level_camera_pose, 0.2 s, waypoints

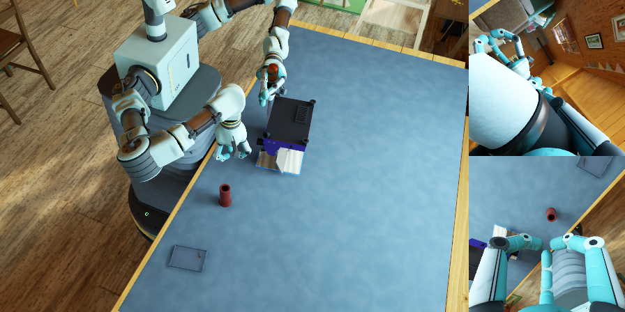R -2 973 761, 1 100 0, -94 1 33, 14, tips 0 -15 132, 13 7 133, -13 7 132. L 107 826 865, -16 2 -99, 99 -1 -16, 18, tips 0 -20 139, 12 -12 155, -12 -6 153. Base. Camera 2034, 1 79 61, 100 -1 0
R499743440501600500406501533014t500500500i500500500m500500500 L527707466484502401599499484018t500500500i500500500m500500500 B500500500

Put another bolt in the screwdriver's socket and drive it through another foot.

R499743440501600500406501534014t500501500 L530707465485504401599497485028t510487489i500507500m494504501
